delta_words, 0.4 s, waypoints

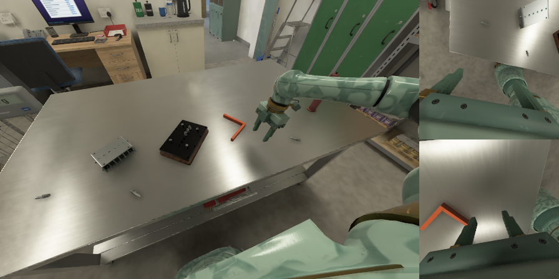R 212 428 394, -16 98 -7, 43 0 -90, 56. L -476 159 34, 0 100 0, 94 0 34, 110. Base. Head -20 50. Camera 511, 0 77 64, 100 0 0

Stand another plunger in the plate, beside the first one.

R right 84 down 8 away 8 tipnear 4 cw 19 tipleft 14 L tipaway 0 B500500500
